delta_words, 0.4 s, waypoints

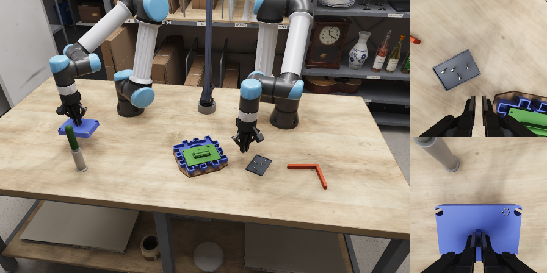R -587 780 1160, 0 100 0, -98 0 20, 7. L 163 810 1001, -1 100 0, -86 -1 -51, 11. Camera 917, 0 60 80, 100 0 0

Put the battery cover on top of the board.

R right 80 near 29 ccw 31 close 7 L right 66 down 18 near 9 cw 28
